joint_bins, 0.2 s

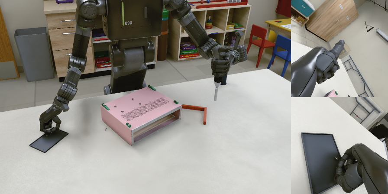R joints -16 13 18 104 -18 -81 80, 257 -487 2, 5 0 -100, -1 -100 0, 0, tips 18 39 106, 19 52 108, 7 44 70, -10 41 62, -21 40 56. L joints 18 34 -5 95 114 -58 22, 469 172 360, -18 -98 0, -98 18 0, 0, tips 65 -95 80, 21 -39 75, 5 -32 67, -11 -31 66, -29 -46 76. Torso joints 393. Base. Camera 1318 -379 792, -81 28 -52, 32 95 0

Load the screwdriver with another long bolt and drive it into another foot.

133 130 125 131 123 113 122 0 128 128 128 128 128 128 128 128 128 128 128 128 128 128 129 128 128 128 128 128 128 128 0 128 128 128 128 128 128 128 128 128 128 128 128 128 128 128 128 128 128 128
